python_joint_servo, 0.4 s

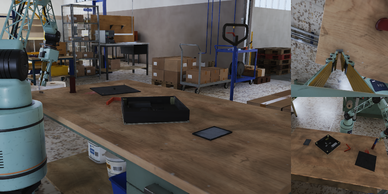R joints -12 42 99 15 54 30, 717 219 72, -27 15 -95, -47 -88 0, 12. Torso joints 5. Base. Camera -1141 -808 419, 96 15 -22, 16 -99 0
arm.servo_j([-0.215, 0.725, 1.733, 0.256, 0.938, 0.532])
arm.gripper.move(0.012)
torso.move(0.005)
base.move(0.000, 0.000, 0.000)

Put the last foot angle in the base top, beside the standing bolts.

arm.servo_j([-0.228, 0.668, 1.847, 0.250, 0.751, 0.800])
